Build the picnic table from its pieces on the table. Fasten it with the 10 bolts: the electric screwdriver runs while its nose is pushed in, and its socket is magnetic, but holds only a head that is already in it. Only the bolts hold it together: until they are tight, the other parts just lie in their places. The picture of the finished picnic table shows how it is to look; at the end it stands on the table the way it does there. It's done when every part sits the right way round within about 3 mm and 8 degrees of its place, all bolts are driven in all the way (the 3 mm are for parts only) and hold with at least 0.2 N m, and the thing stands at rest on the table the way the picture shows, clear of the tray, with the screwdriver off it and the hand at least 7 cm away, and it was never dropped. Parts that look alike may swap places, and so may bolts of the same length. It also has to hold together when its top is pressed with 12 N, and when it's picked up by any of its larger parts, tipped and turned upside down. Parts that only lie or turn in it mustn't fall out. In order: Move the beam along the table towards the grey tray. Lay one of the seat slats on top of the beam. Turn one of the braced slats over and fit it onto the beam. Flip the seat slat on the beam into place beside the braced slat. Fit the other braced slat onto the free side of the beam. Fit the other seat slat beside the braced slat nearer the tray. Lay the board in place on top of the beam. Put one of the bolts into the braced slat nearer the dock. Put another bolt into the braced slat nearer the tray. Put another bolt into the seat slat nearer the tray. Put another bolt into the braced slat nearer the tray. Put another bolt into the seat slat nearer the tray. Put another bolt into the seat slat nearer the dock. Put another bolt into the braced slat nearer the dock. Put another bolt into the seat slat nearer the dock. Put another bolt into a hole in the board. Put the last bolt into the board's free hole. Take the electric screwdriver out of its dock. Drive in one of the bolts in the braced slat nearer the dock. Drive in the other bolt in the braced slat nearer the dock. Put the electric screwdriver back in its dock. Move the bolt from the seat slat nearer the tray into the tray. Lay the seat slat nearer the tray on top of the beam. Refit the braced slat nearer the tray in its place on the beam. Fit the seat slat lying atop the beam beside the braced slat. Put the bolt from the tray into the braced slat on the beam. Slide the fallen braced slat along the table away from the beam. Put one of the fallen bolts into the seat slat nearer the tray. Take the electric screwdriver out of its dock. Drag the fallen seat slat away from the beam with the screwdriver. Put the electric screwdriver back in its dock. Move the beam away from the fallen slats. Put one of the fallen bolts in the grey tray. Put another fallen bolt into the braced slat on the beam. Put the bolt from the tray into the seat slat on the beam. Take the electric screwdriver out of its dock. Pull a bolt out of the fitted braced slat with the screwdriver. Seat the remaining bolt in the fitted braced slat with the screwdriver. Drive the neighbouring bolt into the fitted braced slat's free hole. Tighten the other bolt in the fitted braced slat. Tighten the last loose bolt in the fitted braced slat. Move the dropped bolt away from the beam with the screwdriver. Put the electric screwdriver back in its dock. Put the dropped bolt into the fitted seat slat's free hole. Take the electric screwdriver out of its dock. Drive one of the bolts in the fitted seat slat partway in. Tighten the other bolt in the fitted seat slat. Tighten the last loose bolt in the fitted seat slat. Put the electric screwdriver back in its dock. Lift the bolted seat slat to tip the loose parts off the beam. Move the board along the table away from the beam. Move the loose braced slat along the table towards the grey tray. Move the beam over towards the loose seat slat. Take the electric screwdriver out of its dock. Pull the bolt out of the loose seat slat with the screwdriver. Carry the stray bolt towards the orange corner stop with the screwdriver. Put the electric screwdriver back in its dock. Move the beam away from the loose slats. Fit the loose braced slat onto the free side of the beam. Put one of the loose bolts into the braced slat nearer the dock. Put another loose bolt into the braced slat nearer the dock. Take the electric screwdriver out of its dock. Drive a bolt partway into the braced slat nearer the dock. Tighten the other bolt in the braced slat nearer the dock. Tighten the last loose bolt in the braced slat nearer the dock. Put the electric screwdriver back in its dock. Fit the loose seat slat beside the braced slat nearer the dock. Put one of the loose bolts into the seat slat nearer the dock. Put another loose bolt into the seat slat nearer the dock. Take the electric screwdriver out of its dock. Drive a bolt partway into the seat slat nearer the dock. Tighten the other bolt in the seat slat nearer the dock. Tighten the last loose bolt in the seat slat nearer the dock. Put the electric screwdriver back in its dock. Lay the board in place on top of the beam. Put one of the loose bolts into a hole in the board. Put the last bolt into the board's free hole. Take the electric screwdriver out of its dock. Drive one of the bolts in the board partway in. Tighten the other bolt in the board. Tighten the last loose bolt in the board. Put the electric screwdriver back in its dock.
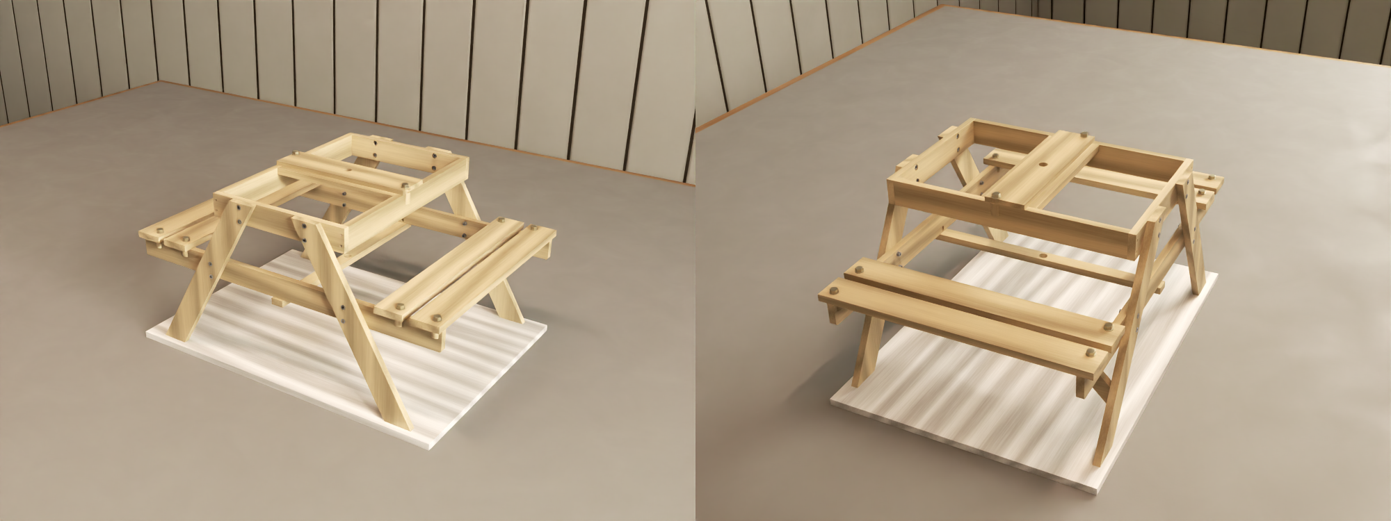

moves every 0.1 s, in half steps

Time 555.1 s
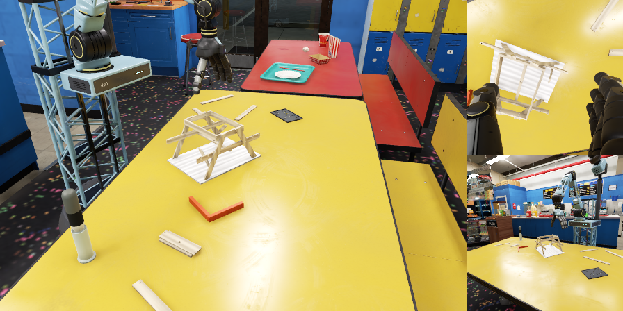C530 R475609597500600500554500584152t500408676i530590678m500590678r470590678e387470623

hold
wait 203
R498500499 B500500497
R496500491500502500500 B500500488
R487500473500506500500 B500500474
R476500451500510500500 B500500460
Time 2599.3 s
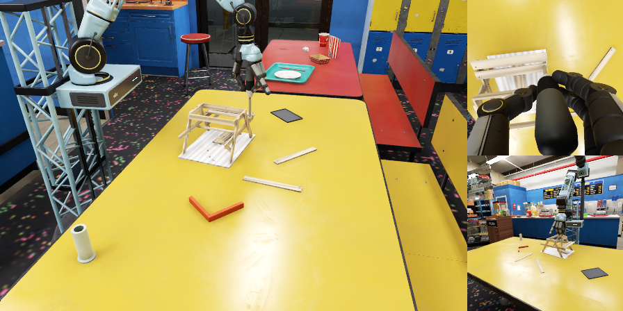C530 R513618610505600496585494447023t500480675i530519677m500526678r470607671e420477629

hold
hold
hold
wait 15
R499494497
hold
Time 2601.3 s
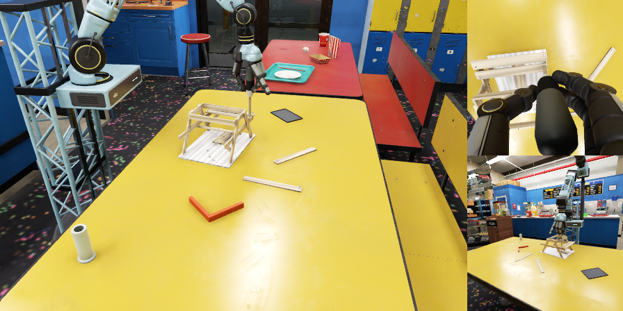C530 R513618610505600496585494447023t500480675i530519677m500526678r470607671e420477629

hold
hold
hold
hold
hold
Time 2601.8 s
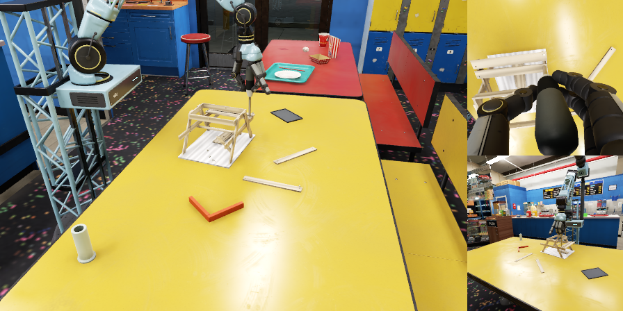C530 R512617610505600496585494447023t500480675i530519677m500526678r470607671e420477629

hold
hold
hold
hold
hold
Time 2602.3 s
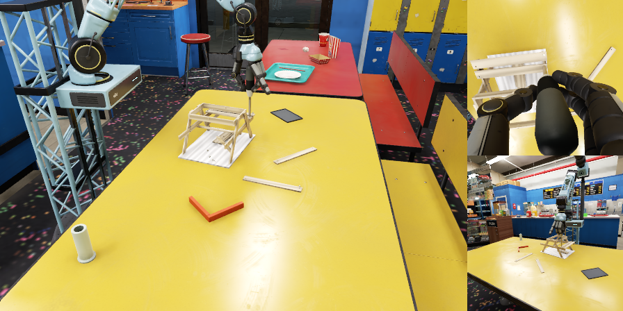C530 R513618610505600496585494447023t500480675i530519677m500526678r470607671e420477629

hold
hold
hold
hold
hold
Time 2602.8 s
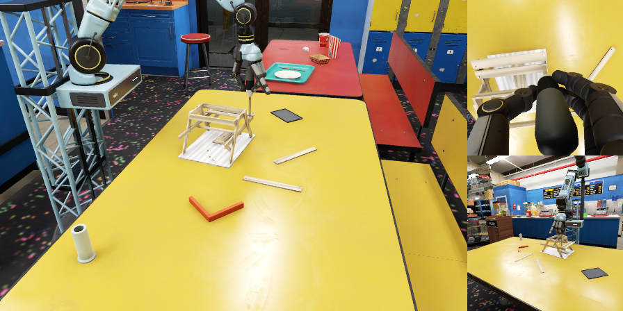C530 R512618610505600496585494447023t500480675i530519677m500526678r470607671e420477629

hold
hold
hold
hold
hold
hold
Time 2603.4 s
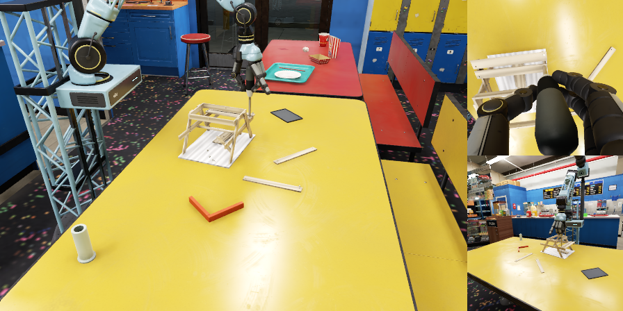C530 R512618610505600496585494447023t500480675i530519677m500526678r470607671e420477629

hold
hold
hold
hold
hold
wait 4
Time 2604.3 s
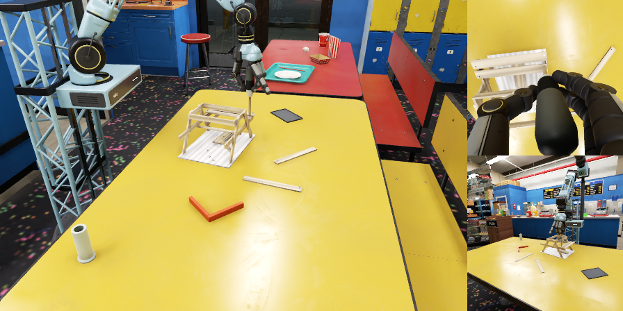C530 R512618610505600496585494447023t500480675i530519677m500526678r470607671e420477629

hold
hold
hold
hold
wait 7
R501498503
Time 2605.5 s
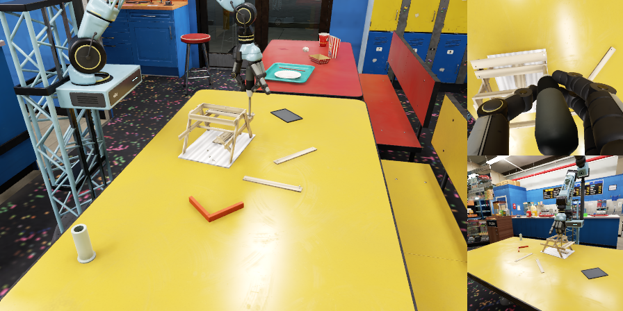C530 R512618610505600496585494447023t500480675i530519677m500526678r470607671e420477629

R502498505
hold
hold
hold
hold
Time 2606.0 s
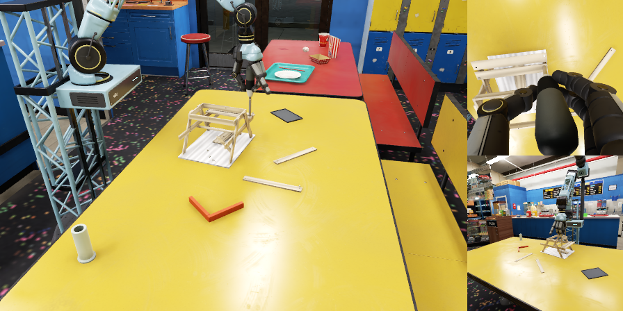C530 R513618611504600496585494447023t500480675i530519677m500526678r470607671e420477629

hold
hold
hold
hold
hold
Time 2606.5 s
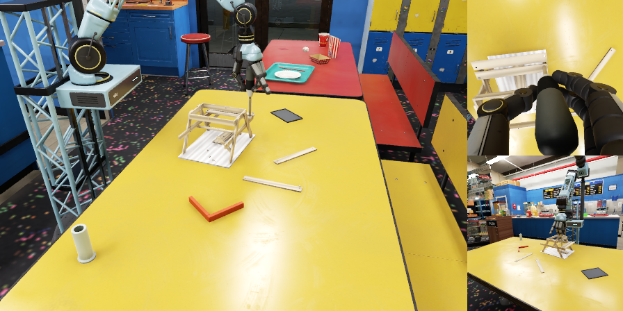C530 R513618611505600496585494447023t500480675i530519677m500526678r470607671e420477629

hold
hold
R501496498
hold
hold
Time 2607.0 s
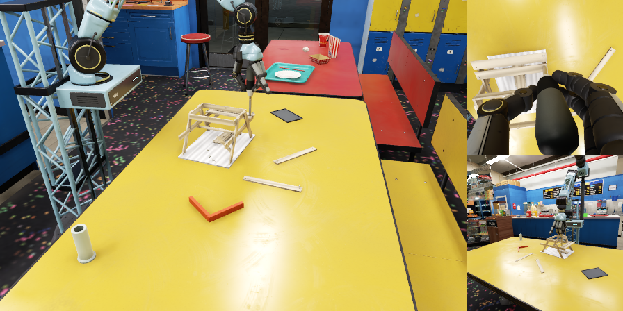C530 R513617611504600496585494447023t500480675i530519677m500526678r470607671e420477629

hold
hold
hold
hold
hold
hold
hold
hold
hold
hold
hold
hold
hold
hold
hold
hold
hold
hold
hold
hold
hold
hold
hold
R498500499
R498502499
R500502500
R500502500
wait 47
R500498500
hold
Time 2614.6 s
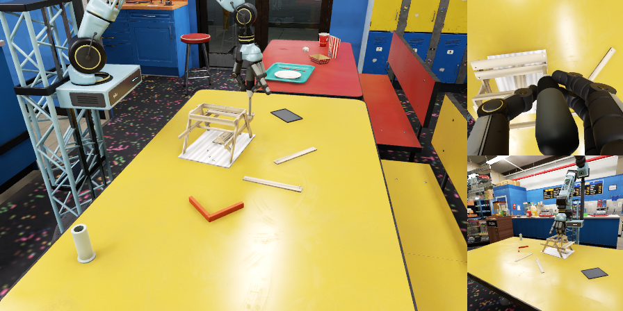C530 R513618611505600496585494447023t500480675i530519677m500526678r470607671e420477629

R500498500
hold
hold
hold
hold
hold
hold
R500496500
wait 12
R500498500
hold
R501500498
R501500498
R500500500
hold
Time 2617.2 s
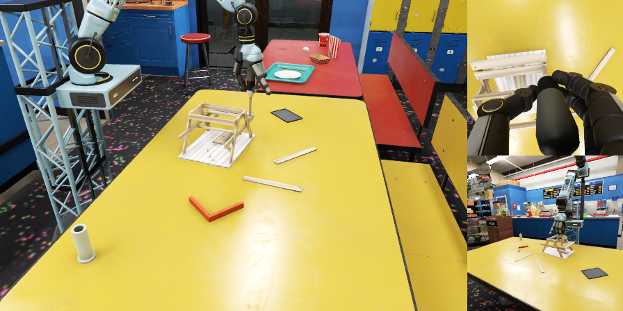C530 R513618610504600496585494447023t500480675i530519677m500526678r470607671e421477629

hold
hold
hold
hold
hold
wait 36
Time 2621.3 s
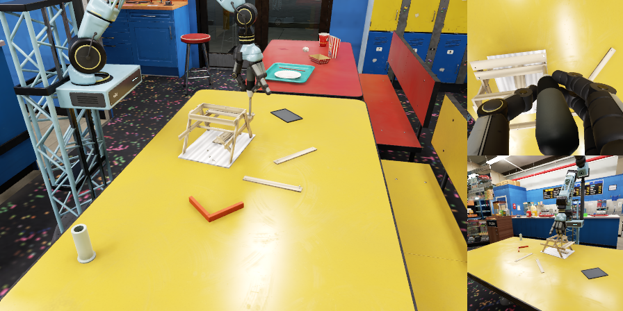C530 R513618611504600496585494447023t500480675i530519677m500526678r470607671e421477629

hold
hold
hold
hold
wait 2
R501498498501482498500
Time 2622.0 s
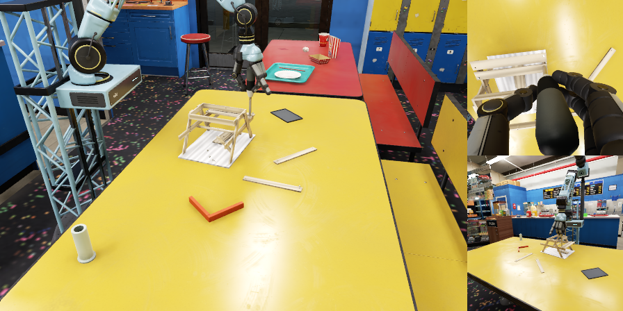C530 R513618611504600496585494447023t500480675i530519677m500526678r470607671e421477629

R502498496501458498500
R504498493500444500500
R506498494500440500500
R505498496501440498500
R505498496503440499500
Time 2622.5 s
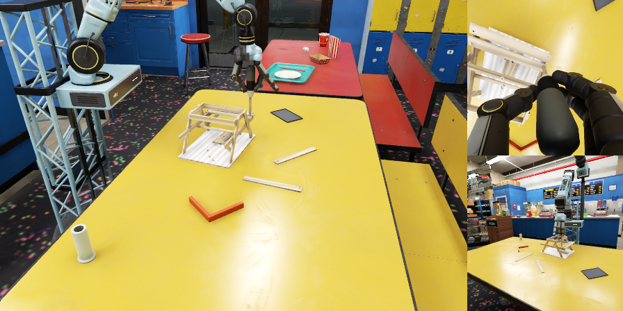C530 R514618609507600499600493500023t500480675i530519677m500526678r470607671e421476621

R504498497503440499500
R505500498500440500500
R505500498500440500500m500479493
R506500501500440500500
R506500501500440500500e507504479
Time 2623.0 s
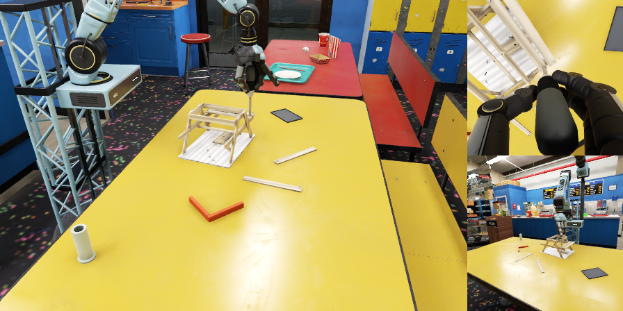C530 R516618609506600503587494549023t500480675i530519677m500526678r470607671e422476613

R506500501500440500500
R508500502502440501500
R506500501502440501500
R505500503501440498500
R503500506501440498500
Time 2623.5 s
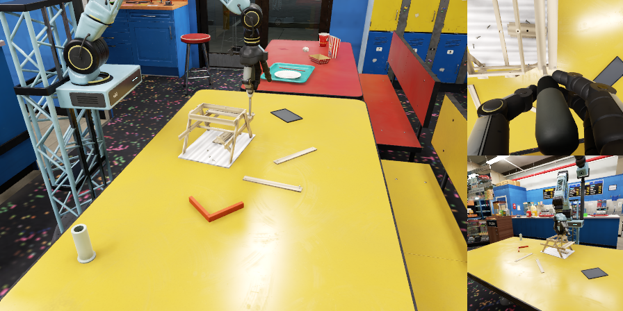C530 R517618610503600506541493591023t500480675i530519677m500526678r470607671e424477606

R503500506500440500500
R504500505500440500500
R503498506500440500500
R502498505500440500500
R501498507502440501500
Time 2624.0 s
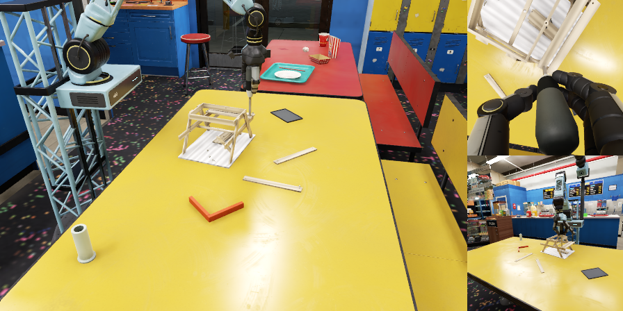C530 R518618611499600507484493599023t500480675i530519677m500526678r470607671e426479600

R499498506502440501500e509508487
R499500506500440500500
R499500506500440500500
R499500506500440500500
R499500506500442500500
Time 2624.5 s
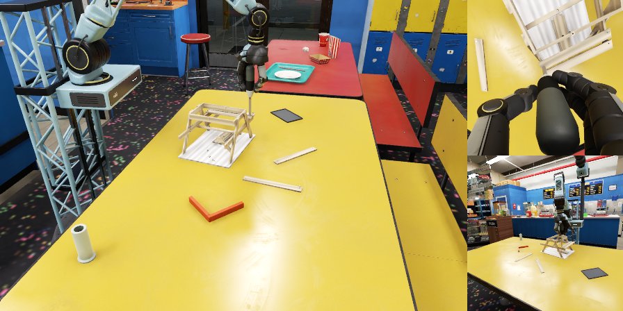C530 R518618613496600505433493574023t500480675i530519677m500526678r470607671e428481596

R497500505500474500500t500523490
R500500500500522500500
R501500494500554500500
R501500494502564501500
R499500493502564501500
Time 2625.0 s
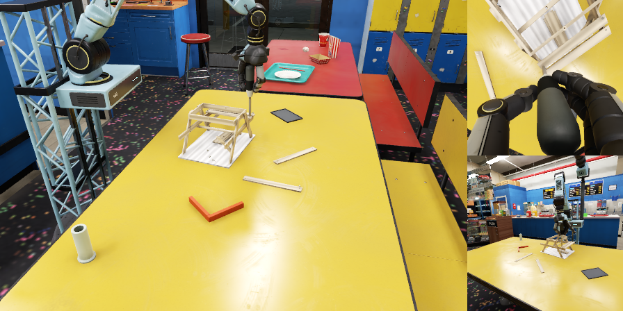C530 R518618613497600507459493591023t500480675i530519677m500526678r470607671e428480597

R499500493500562500500
R498500495499562502500
R498500492499562502500
R498500492500562500500
R495500493500562500500
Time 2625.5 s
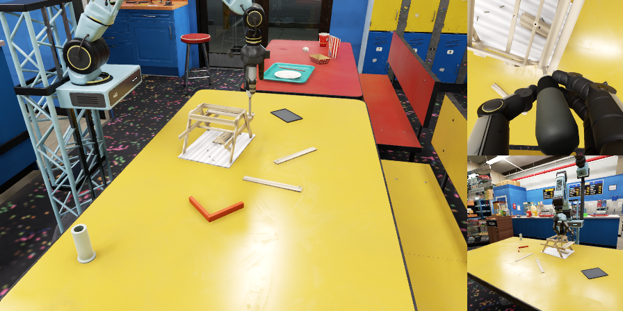C530 R518618611501600507516493598023t500480675i530519677m500526678r470607671e426478602

R496500495500562500500
R498500495500562500500
R496500495500562500500e496496529
R493500496500562500500
R493500496500562500500
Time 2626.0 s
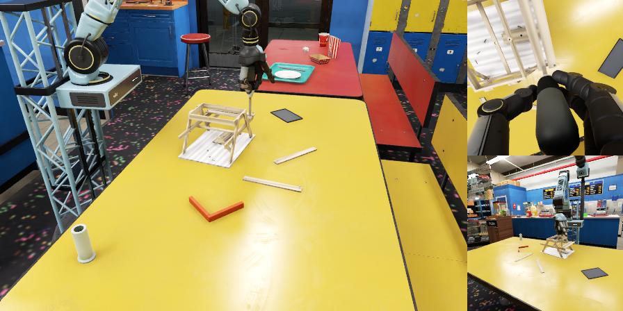C530 R516618610505600505569493572023t500480675i530519677m500526678r470607671e423477609

R493502496500562500500
R492502498500562500500
R493500501500562500500
R495500502500562500500
R495500502500562500500
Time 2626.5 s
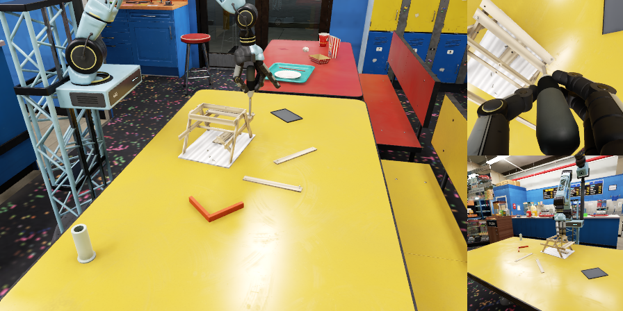C530 R515618609507600502596493527023t500480675i530519677m500526678r470607671e421476616

R492500502500562500500
R492500502500560500500
R494500503500560500500e499504540
R495500504500562500500
R494500506499562502500
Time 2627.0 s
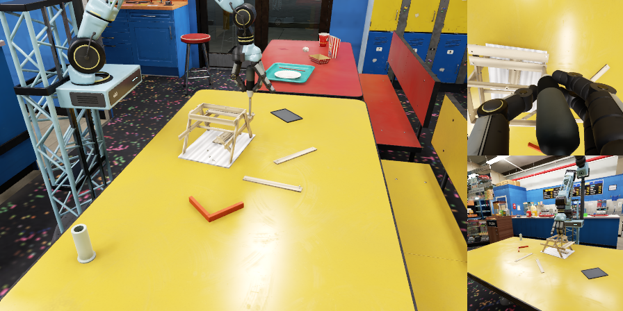C530 R513618610506600498593493463023t500480675i530519677m500526678r470607671e420476625

R495500504499562502500
R497500505500562500500
R496500507500562500500
R497500505500562500500
R499500506500562500500
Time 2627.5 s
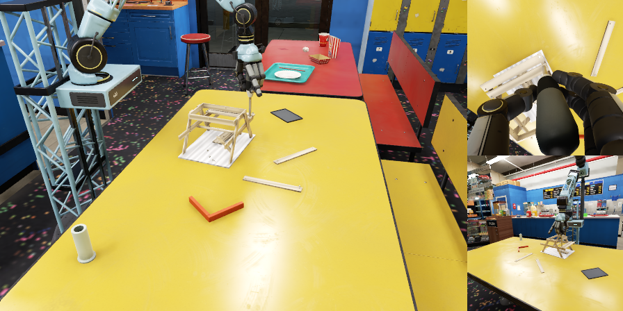C530 R512618611504600495561494421023t500480675i530519677m500526678r470607671e420478634

R499500506500562500500
R499500506500562500500
R501502507500562500500
R501502507500562500500
R503500506499562502500
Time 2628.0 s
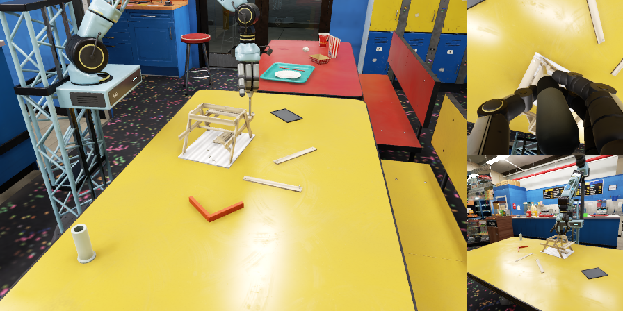C530 R512618613500600494500494400023t500480675i530519677m500526678r470607671e421481643

R503500506499562502500e511524542
R504500505500562500500
R503500506498560499500
R504500505500560500500
R505500503500562500500
